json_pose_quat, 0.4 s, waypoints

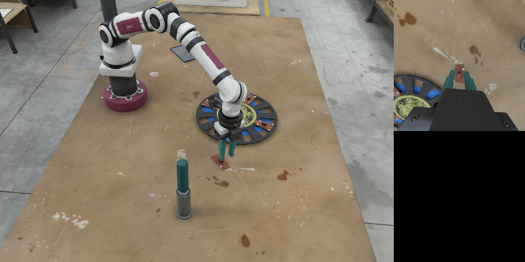R 413 -319 820, 0 0 -100, -84 -55 0, 23. Camera 385 -996 1563, -7 72 -69, 100 10 0
{"arm": {"position": [0.413, -0.319, 0.820], "rotation": [0.002, 0.879, -0.476, -0.001], "gripper": 0.023}}

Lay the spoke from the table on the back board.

{"arm": {"position": [0.397, -0.298, 0.780], "rotation": [0.000, 0.879, -0.476, -0.002]}}
